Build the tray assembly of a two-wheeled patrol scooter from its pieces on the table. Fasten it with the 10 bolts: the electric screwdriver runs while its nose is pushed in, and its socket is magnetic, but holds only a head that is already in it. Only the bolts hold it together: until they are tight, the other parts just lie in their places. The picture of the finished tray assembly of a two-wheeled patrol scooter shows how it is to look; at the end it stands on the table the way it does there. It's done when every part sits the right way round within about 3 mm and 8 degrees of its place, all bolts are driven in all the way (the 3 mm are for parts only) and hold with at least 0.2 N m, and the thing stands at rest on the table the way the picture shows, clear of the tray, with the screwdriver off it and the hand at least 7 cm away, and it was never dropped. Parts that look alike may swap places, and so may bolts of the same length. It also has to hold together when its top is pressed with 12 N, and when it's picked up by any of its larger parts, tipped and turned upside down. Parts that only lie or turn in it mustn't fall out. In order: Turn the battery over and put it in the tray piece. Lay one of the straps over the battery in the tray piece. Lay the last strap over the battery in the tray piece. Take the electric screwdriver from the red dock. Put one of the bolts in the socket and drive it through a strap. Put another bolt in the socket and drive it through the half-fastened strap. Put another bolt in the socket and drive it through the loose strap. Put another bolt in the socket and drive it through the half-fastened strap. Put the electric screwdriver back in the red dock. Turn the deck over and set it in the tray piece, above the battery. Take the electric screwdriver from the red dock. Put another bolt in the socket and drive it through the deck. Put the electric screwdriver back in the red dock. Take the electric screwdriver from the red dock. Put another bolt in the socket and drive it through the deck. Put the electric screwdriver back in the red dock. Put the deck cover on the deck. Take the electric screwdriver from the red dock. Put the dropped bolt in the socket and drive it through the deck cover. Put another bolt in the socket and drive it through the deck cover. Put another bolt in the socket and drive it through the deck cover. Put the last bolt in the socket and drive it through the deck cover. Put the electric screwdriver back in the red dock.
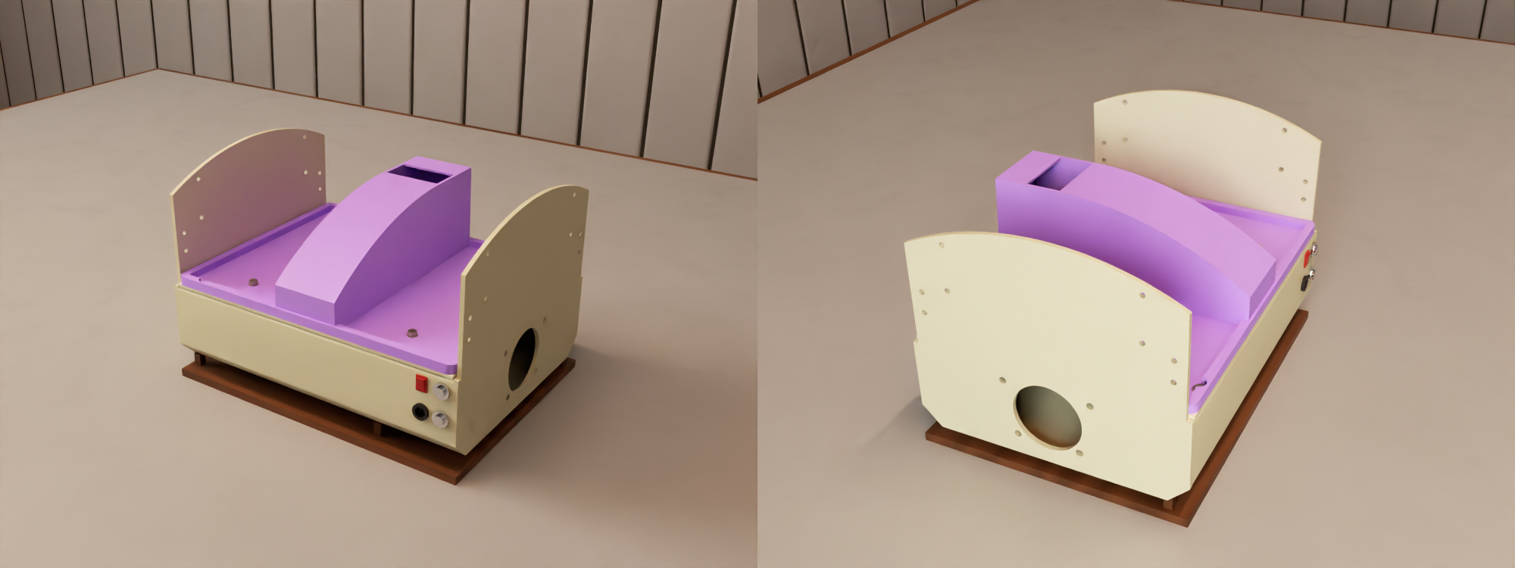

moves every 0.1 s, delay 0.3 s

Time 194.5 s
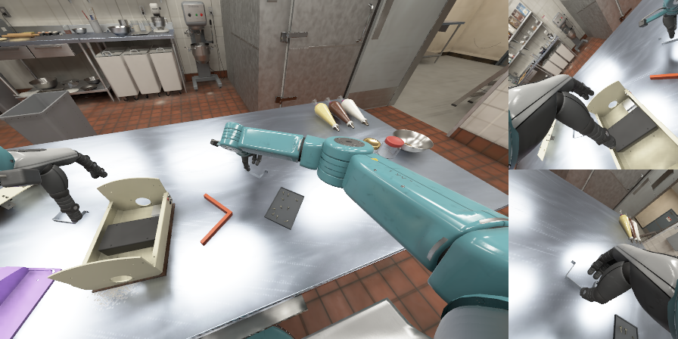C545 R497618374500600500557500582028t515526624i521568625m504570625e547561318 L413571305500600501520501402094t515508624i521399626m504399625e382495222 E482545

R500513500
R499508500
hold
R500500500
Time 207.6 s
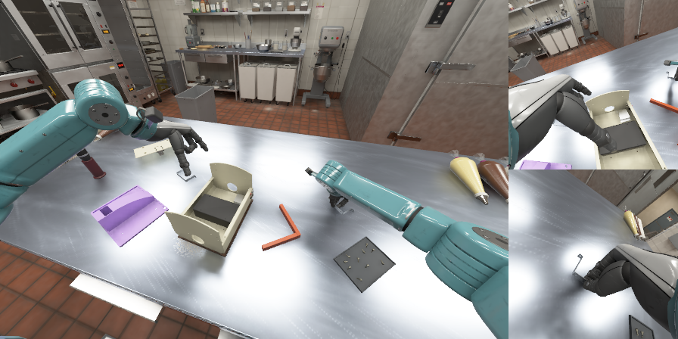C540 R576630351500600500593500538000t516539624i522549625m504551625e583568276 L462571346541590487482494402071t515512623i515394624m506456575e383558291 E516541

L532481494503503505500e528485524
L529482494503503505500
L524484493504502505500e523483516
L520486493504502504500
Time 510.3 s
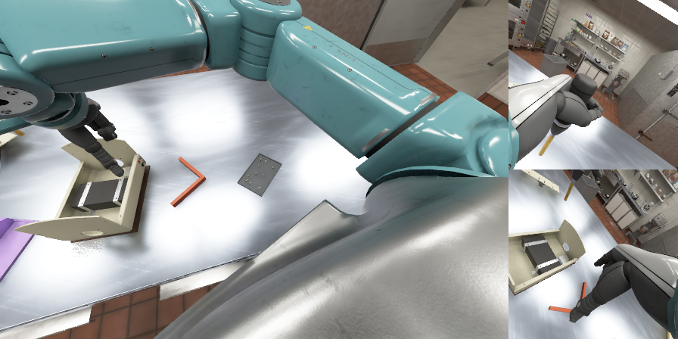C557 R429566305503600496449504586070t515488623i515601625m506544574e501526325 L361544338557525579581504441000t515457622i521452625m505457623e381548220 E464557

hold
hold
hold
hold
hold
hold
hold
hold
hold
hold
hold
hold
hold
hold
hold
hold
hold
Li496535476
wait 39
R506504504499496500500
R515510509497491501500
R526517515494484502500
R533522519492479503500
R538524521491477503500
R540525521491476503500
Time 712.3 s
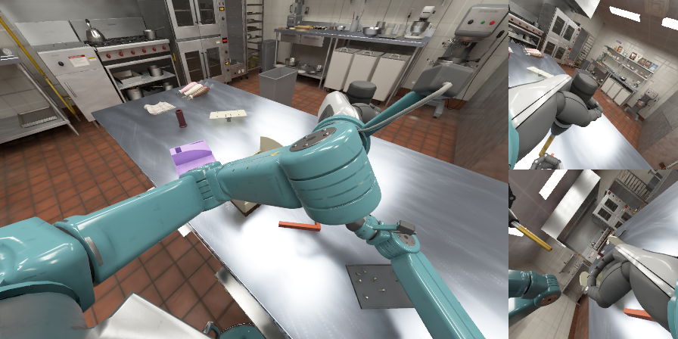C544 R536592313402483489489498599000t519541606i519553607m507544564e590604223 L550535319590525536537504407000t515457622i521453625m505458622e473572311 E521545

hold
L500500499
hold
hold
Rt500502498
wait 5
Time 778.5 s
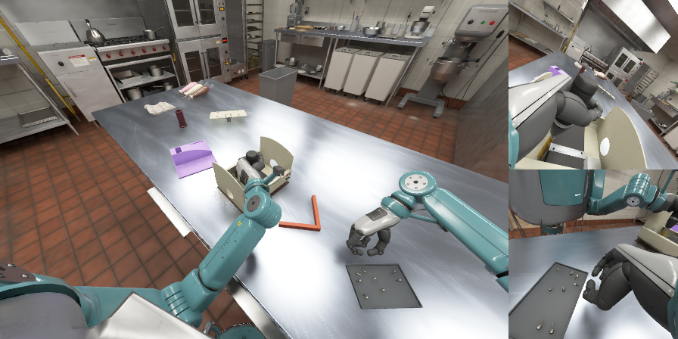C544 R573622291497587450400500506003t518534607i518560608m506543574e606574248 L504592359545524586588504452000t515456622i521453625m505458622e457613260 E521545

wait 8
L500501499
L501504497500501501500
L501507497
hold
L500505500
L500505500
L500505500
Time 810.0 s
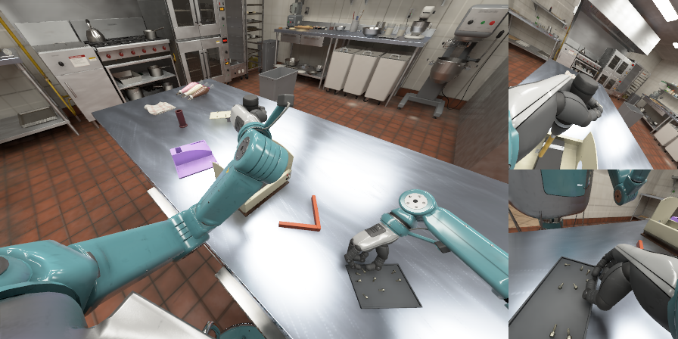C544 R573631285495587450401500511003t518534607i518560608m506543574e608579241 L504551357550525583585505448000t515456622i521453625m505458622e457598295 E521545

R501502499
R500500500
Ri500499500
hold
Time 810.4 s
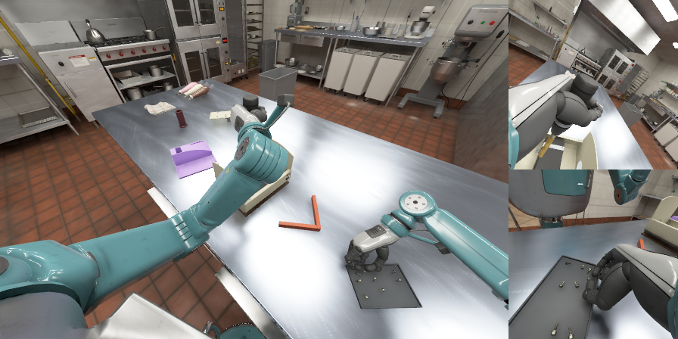C544 R573632284495587450401500510003t518534607i518560608m506543574e608579241 L504551357550525583585505448000t515456622i521453625m505458622e457598295 E521545

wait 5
R501500500
R501500499
R502501498500501500500
hold
R500501499
R500501500
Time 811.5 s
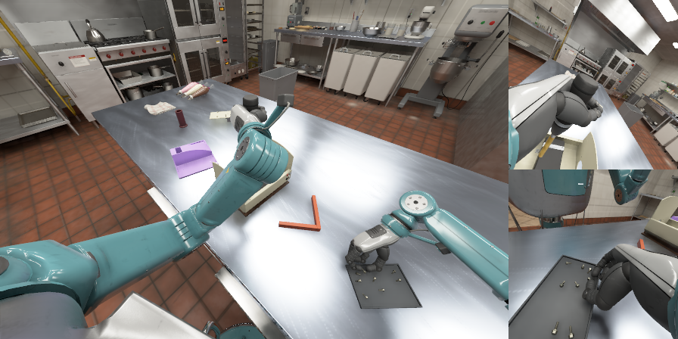C544 R574632284495587450401500511002t518534607i518560608m506543574e608579240 L504551357550525583585505448000t515456622i521453625m505458622e457598295 E521545

hold
Rt499500500
hold
Re496506498
hold
Rt500501500i500499500
Rt500501499i500498499
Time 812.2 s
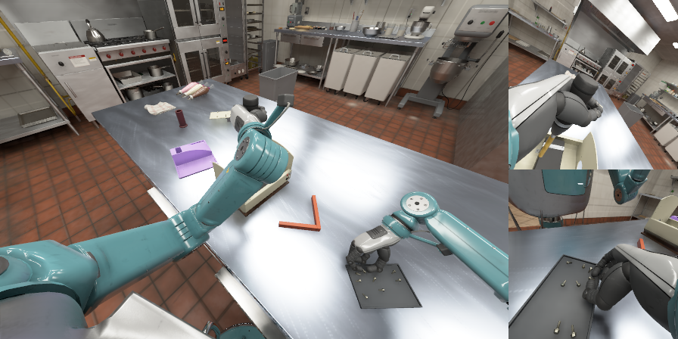C544 R574632284494587450401500511002t518535607i518559608m506543574e609579240 L504551357550525583585505448000t515456622i521453625m505458622e457598295 E521545

R500502499t500503498i500496498m500500497
R500503499
Rm500500497
R501502500t500501500i500499500m500500497
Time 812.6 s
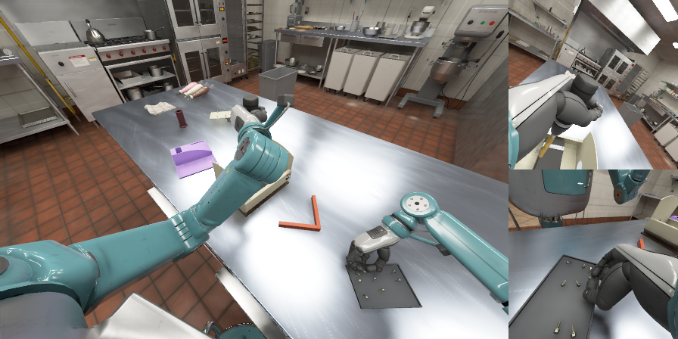C544 R574632284494587450401500511000t518535606i518558607m506543574e608581240 L504552357550525583585505448000t515456622i521453625m505458622e457598295 E521545

Rm500500497
Rt500501500i500499500m500500497
Rm500500497
Rm500500497
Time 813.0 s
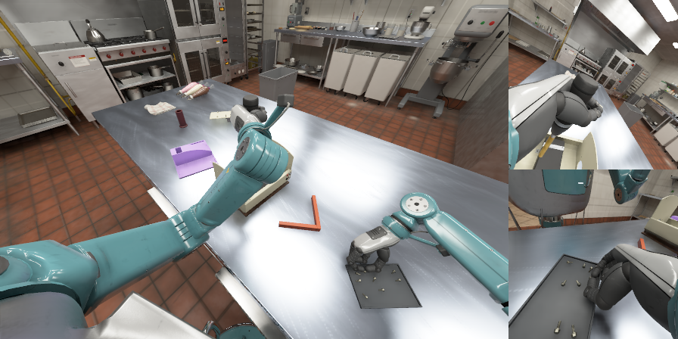C544 R574633284494587450401500511000t518538604i519556606m506544569e608581240 L504552357550525583585505448000t515456622i521453625m505458622e457598295 E521545

Rm500501498
Rt500501501i500499501m500501498
hold
R501502500
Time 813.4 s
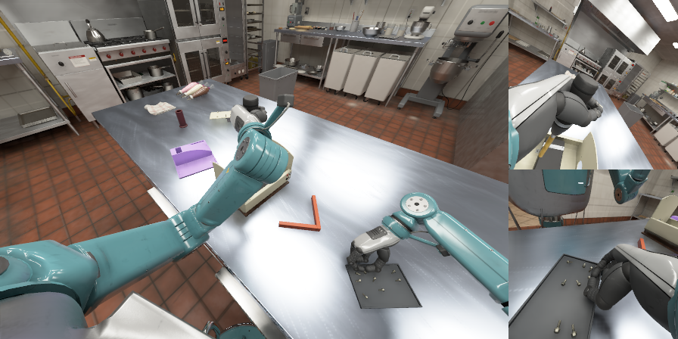C544 R574633284494587450401500511000t518539604i519555606m506544566e608581240 L504552357550525583585505448000t515456622i521453625m505458622e457599295 E521545

Rt499501500i500499500
hold
Rt499501500i500499500
hold
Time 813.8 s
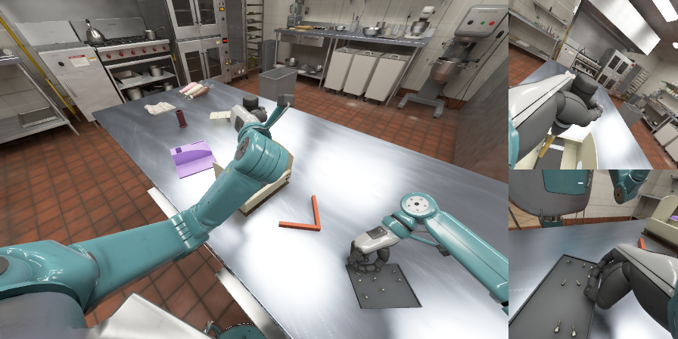C544 R574633284494587450401500511000t519540605i519554606m506545564e608581240 L504552357550525583585505448000t515456622i521453625m505458622e457598295 E521545

hold
hold
hold
hold
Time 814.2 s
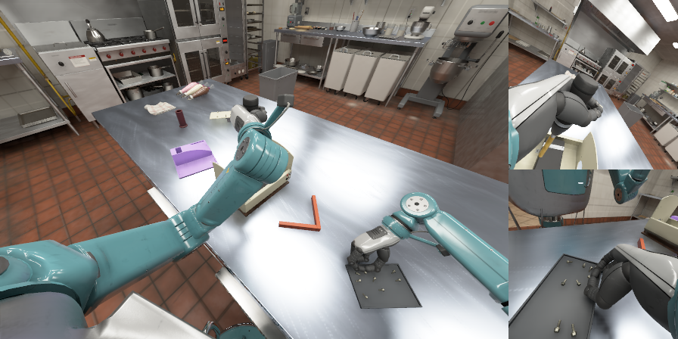C544 R574633284494587450401500511000t518540605i519554606m506545564e608581240 L504552357550525583585505448000t515456622i521453625m505458622e457599295 E521545

hold
R500501500
R500501500500499499500
R500500500i500499500
R499500501t500501500i500498500
R500499501
R500498500t500502500
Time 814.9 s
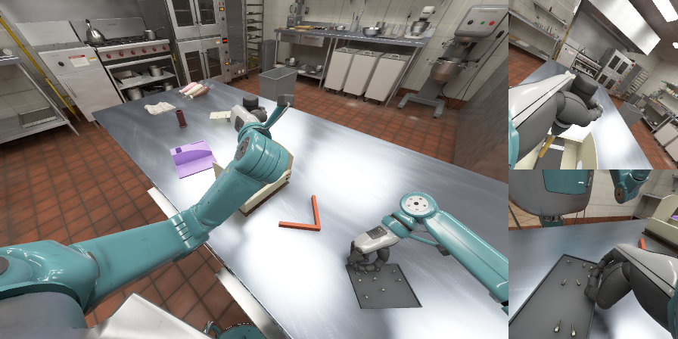C544 R574633284495587450401501510000t518540605i519554606m506545564e607581240 L504552357550525583585505448000t515456622i521453625m505458622e457598295 E521545

R500495500
R500493500i500498499
R500491500t500503499
R500492499
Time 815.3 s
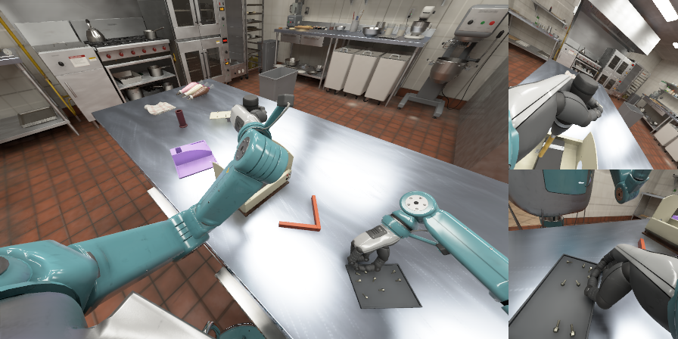C544 R574632284495587450401501510000t518540605i519553607m506545564e607581240 L504552357550525583585505448000t515456622i521453625m505458622e457598295 E521545

R500495500
hold
R500500500
hold
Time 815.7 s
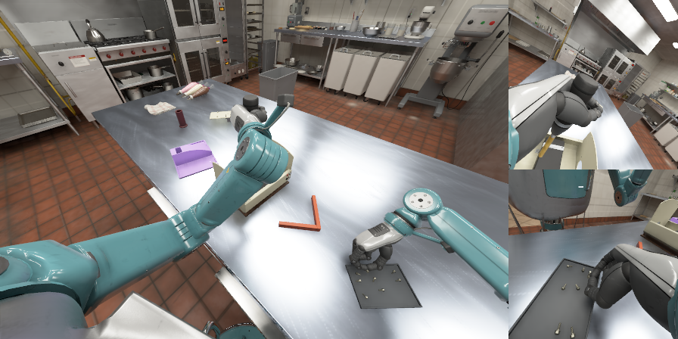C544 R574629284495587450401501510000t518540606i519554607m506545564e608580239 L504552357550525583585505448000t515456622i521453625m505458622e457598295 E521545

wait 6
Ri501497499
hold
hold
Ri500497498
hold
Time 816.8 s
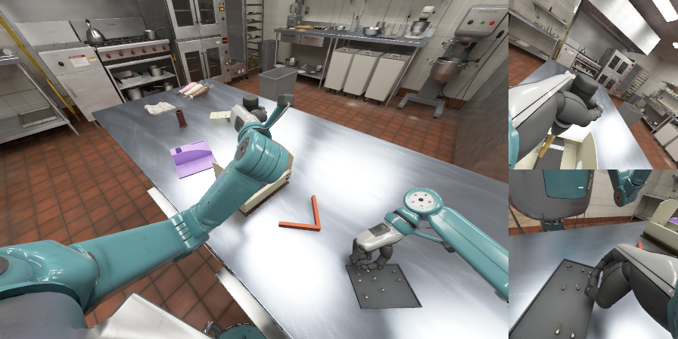C544 R574629284495587450401501510000t518540606i519554607m506545564e608579239 L504552357550525583585505448000t515456622i521453625m505458622e457598295 E521545

hold
hold
hold
hold
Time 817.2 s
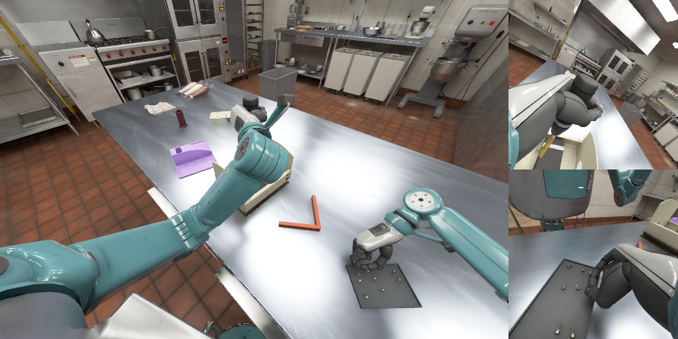C544 R574629284495587450401501510000t518540606i519553608m506545564e608579239 L504552357550525583585505448000t515456622i521453625m505458622e457598295 E521545

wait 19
Rt501503498
hold
hold
Rt501503499
hold
hold
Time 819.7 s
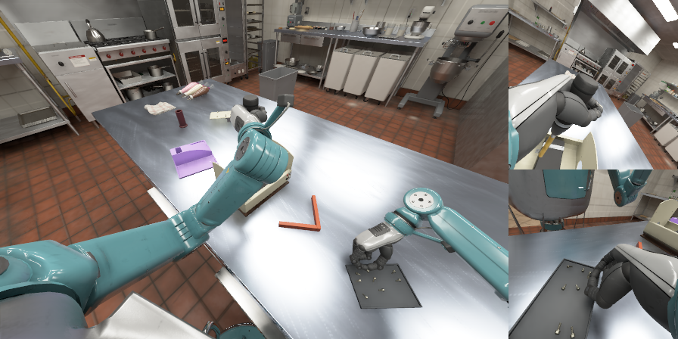C544 R574629284495587450401501510000t518540606i519553607m506545564e608579239 L504552357550525583585505448000t515456622i521453625m505458622e457598295 E521545

hold
hold
hold
hold
hold
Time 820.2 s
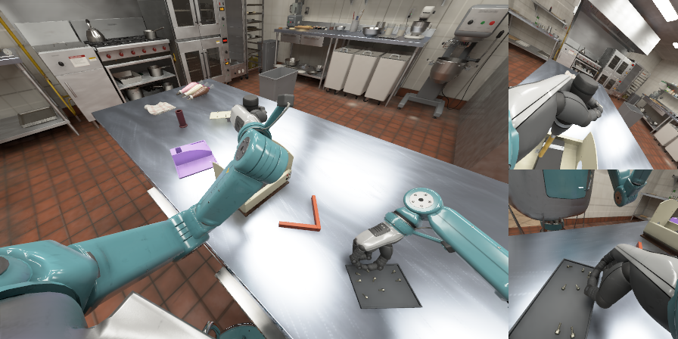C544 R574629284495587450401501510000t519540606i519553607m506545564e608579239 L504552357550525583585505448000t515456622i521453625m505458622e457598295 E521545

hold
hold
hold
hold
hold
hold
hold
Li496534476
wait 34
Rt500503498
hold
hold
hold
hold
hold
hold
hold
hold
R500493500
R500481500
R497468503498503502500
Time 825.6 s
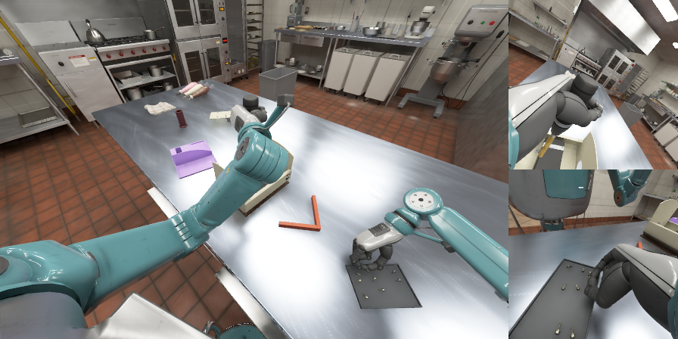C544 R574629284495587450401501510000t518540606i519553607m506545564e608579239 L504552357550525583585505448000t515456622i521453625m505458622e457598295 E521545

R492458508493508504500
R489454512488513506500
R487454515484518508500
R486455515482521509500e501491508 L504498496499502500500
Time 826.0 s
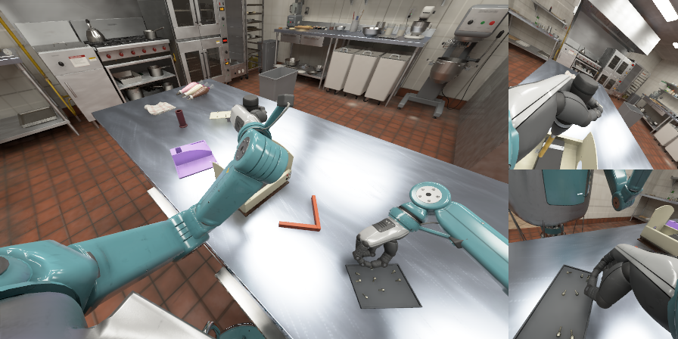C544 R573621285494586450401500512000t518540606i519553607m506545564e610577240 L504552357550525583585505448000t515456622i521453625m505458622e457598295 E521545

R486454514481522510500 L512495490499505500500
R485454515481522510500 L521491483500509500500
R482456516481522510500 L528488477500512501500
R477462518482522511500 L532487474500514501500e517494499
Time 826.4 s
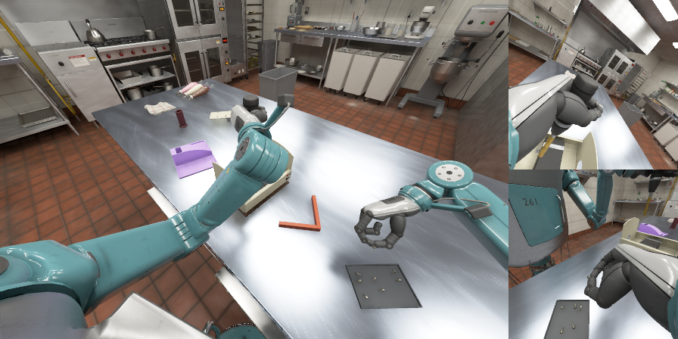C544 R567601290471572437407495537000t518540606i519553607m506545564e610573244 L505551356551525583585504447000t515456622i521453625m505458622e458598295 E521545

R472470519483522513500 L535487472499515500500e517492501
R469481522485522515500 L536486471499515500500e513486511
R467492525487523516500 L537485471500515500500e511479519
R468504526488523517500 L537484472500515500500e512476520
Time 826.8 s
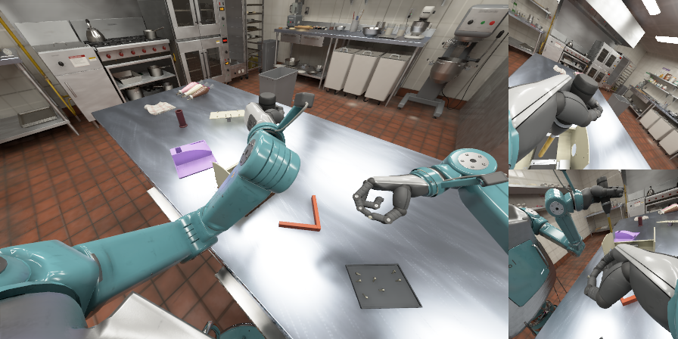C544 R560583296445551434422496562000t518540606i519553607m506545564e610572244 L514548349561525575577505436000t515456622i521453625m505458622e464597294 E521545

R472514523490523519500 L539485472499515500500e513472520
R479526516492523519500 L538485473499515501500e511469520
R488538507493522519500t500502499 L536487475499514501500e508468520
R494541500495519517500 L529490478499512500500e506471517
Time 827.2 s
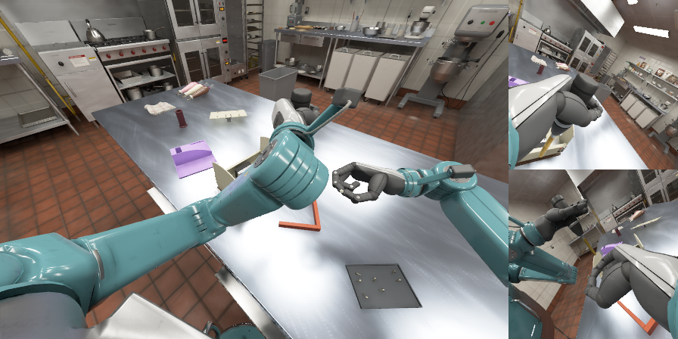C544 R544575308414519452450497587000t518540606i519553607m506545564e608580240 L533541334578524558559505419000t515456622i521453625m505458622e469589300 E521545

R497535498497515512500 L520493483499509500500e504478513
R498522498498510507500 L512495489499506501500e502486508
R499510499
L501499498500501500500
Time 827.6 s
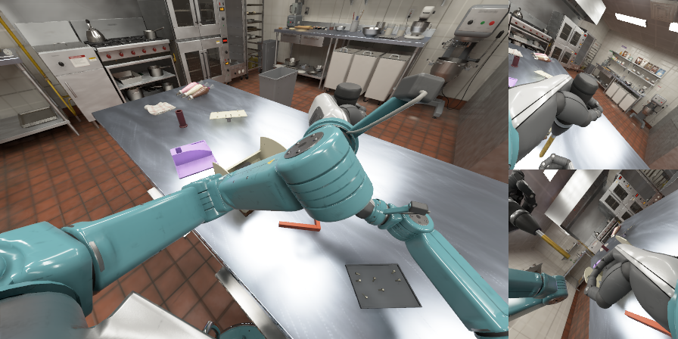C544 R537588314403489480480497598000t518540606i519553607m506545564e599596229 L548536323588524542542505409000t515456622i521453625m505458622e473577308 E521545

R499501500500500500500 L500500500500501500500
hold
hold
hold
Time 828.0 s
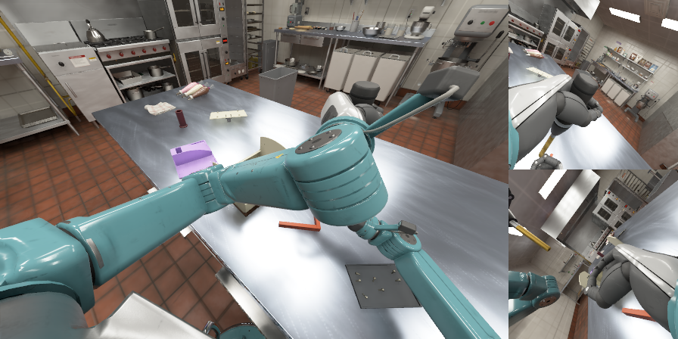C544 R537593314402483489489498599000t518540606i519553607m506545564e596600224 L551535319590525537537504407000t515456622i521453625m505458622e474573310 E521545

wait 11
L499499500500500501500
hold
hold
hold
hold
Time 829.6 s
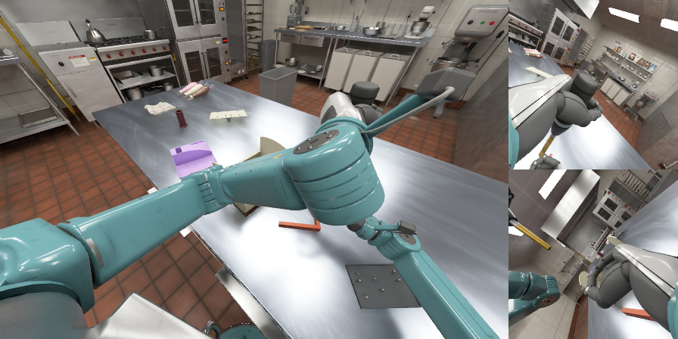C544 R537593313402483489489498599000t518540606i519553607m506545564e595600224 L551535319590525536536505407000t515456622i521453625m505458622e474573310 E521545

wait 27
L500505500
L500515501
L499524502500501501500e486515499
L499530502
L499530501500502500500
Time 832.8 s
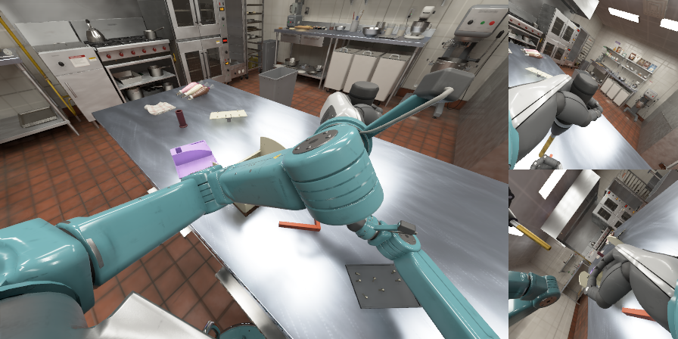C544 R537593313402483489489498599000t518540606i519553607m506545564e595600224 L551536320590525536536505407000t515456622i521453625m505458622e473574310 E521545

L499526500e483514497
L499518500
L500508500
hold
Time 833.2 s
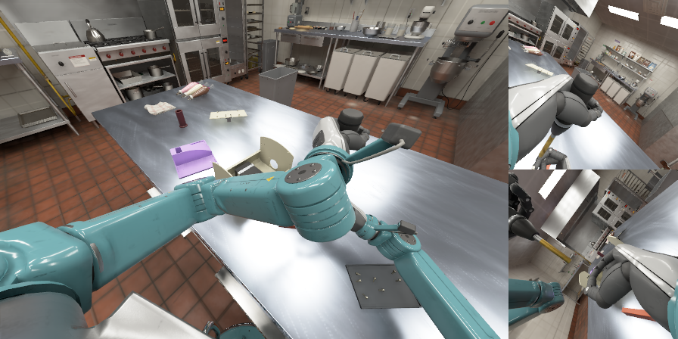C544 R537593313402483489489498599000t518540606i519553607m506545564e595600224 L551547320590525535535505406000t515456622i521453625m505459622e467581308 E521545

hold
hold
hold
hold
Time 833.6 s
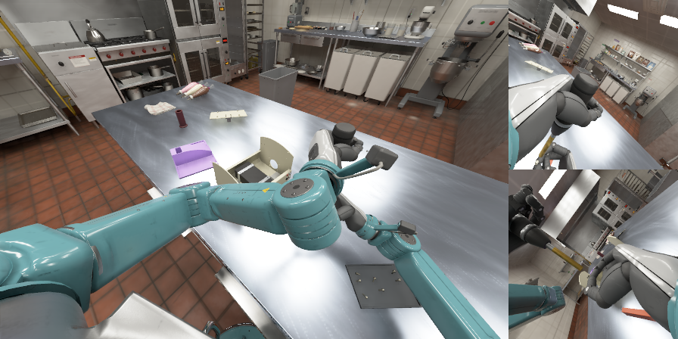C544 R537593313402483489489498599000t518540606i519553607m506545564e595600224 L551552320591524534534505406000t515456622i521453625m505459622e464584308 E521545

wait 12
Rt500503498
hold
hold
hold
hold
hold
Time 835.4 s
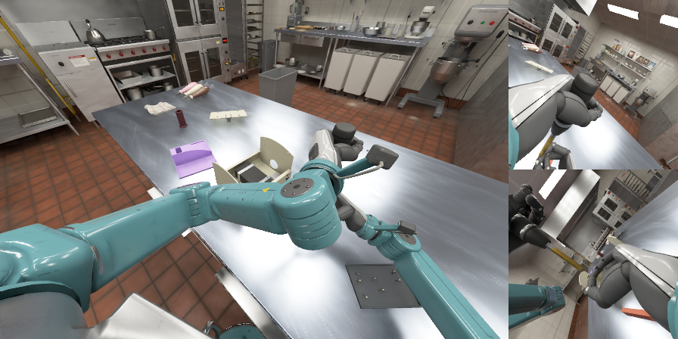C544 R537593313402483489489498599000t518540606i519553607m506545564e595600224 L551552320591524534534505406000t515456622i521453625m505459622e464584308 E521545

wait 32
Li496534476
hold
hold
hold
hold
hold
hold
hold
hold
hold
hold
L499504498
L499509496499501501500
L499509496
R500499500 L500506499
L500504500
L500503500
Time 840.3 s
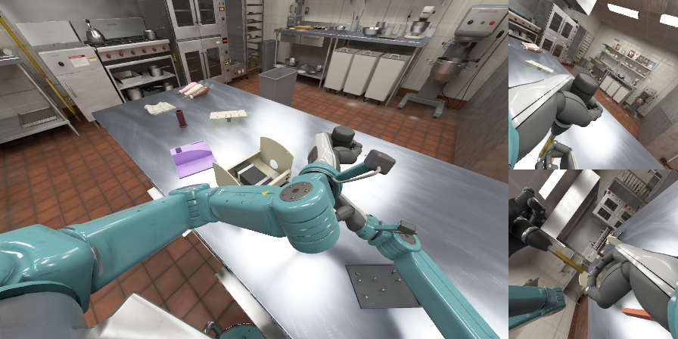C544 R537593313402483489489498599000t518540606i519553607m506545564e595600224 L551554319591525534534505406000t515456622i521453625m505459622e463585307 E521545

L500502500
hold
hold
L499499499
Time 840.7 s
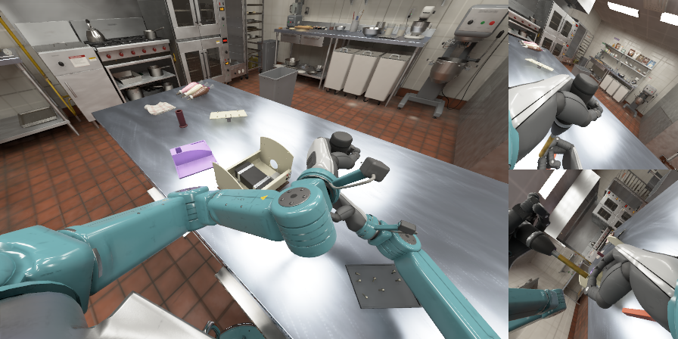C544 R537593313402483489489498599000t518540606i519553607m506545564e596600224 L551556319591525533533504406000t515456622i521453625m505459622e462586306 E521545

L500499498
hold
hold
L501499500
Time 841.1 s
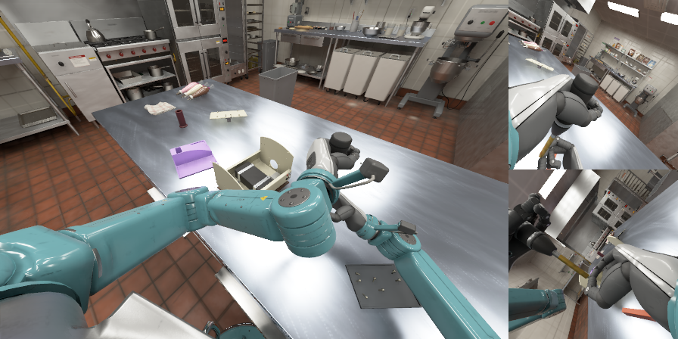C544 R537593313402483489489498599000t518540606i519553607m506545564e595600224 L551557319591525533533504406000t515456622i521453625m505459622e462586306 E521545

hold
L501499500
hold
L500499501
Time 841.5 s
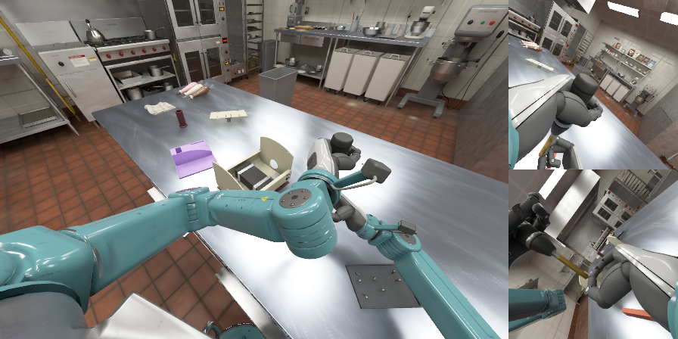C544 R537593313402483489489498599000t518540606i519553607m506545564e595600224 L551557319591525533533504406000t515456622i521453625m505459622e462586306 E521545

L499499501
L498500501
L498501500
L499500499e499498503
L500500498
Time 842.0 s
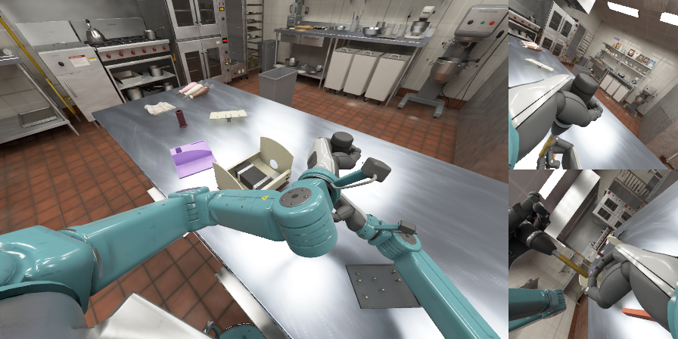C544 R537593313402483489489498599000t518540606i519553607m506545564e595600224 L551556319591525533533504406000t515456622i521453625m505459622e462586306 E521545

hold
hold
L501500500
hold
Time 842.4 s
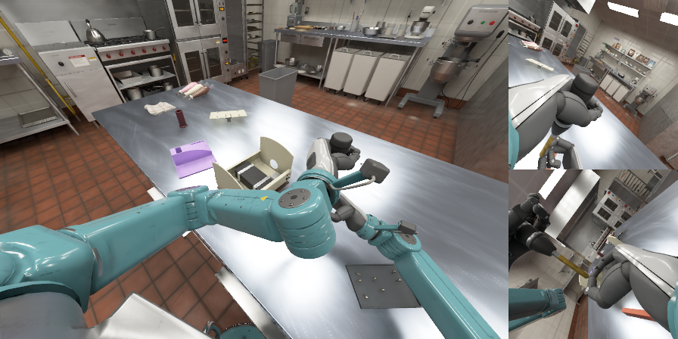C544 R537593313402483489489498599000t518540606i519553607m506545564e595600224 L551557319591525533533505406000t515456622i521453625m505459622e462586307 E521545

hold
L500500501
L499500501
hold
L498499500
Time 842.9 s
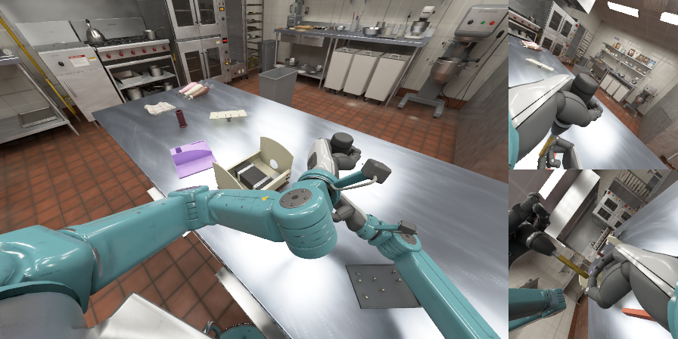C544 R537593313402483489489498599000t518540606i519553607m506545564e595600224 L551557319591525533533505406000t515456622i521453625m505459622e462586307 E521545

hold
hold
L500500499
L501500499
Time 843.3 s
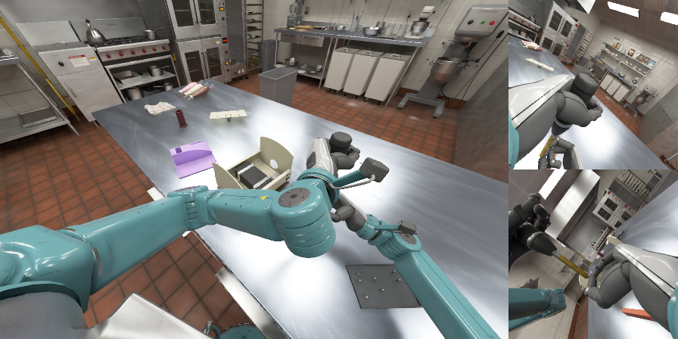C544 R537593313402483489489498599000t518540606i519553607m506545564e595600224 L550557319591525533533504406000t515456622i521453625m505459622e462586307 E521545

L501500499
L501500500
L501496500
L500491500
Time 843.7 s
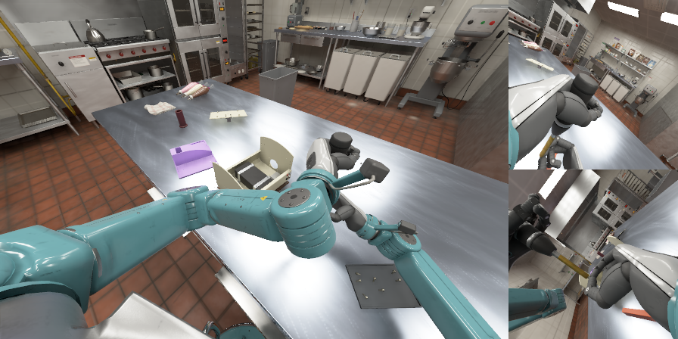C544 R537593313402483489489498599000t518540606i519553607m506545564e596600224 L551557319591525533533504406000t515456622i521453625m505459622e462586307 E521545

L500487502
L500487504
L500491503
L500496501
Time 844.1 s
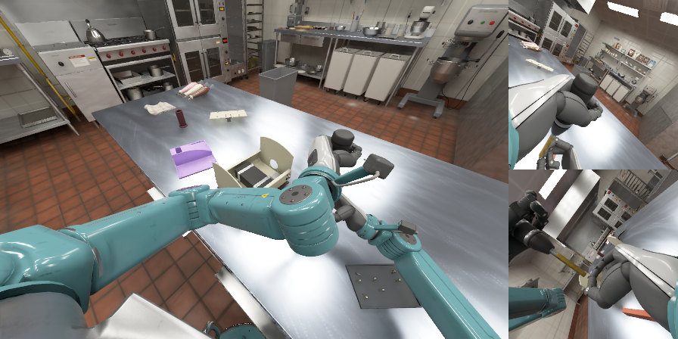C544 R537593313402483489489498599000t518540606i519553607m506545564e595600224 L551555319591525533533504406000t515456622i521453625m505459622e463585307 E521545

hold
hold
Ri500498499
hold
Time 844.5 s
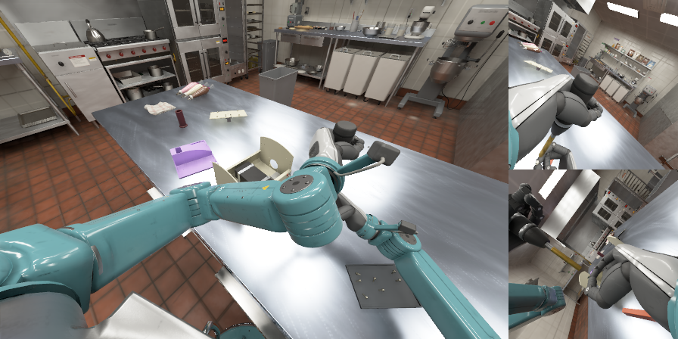C544 R537593313402483489489498599000t518540606i519553607m506545564e596600224 L551552320591525533533504406000t515456622i521453625m505459622e464584307 E521545

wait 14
Rt501503498
hold
hold
hold
hold
hold
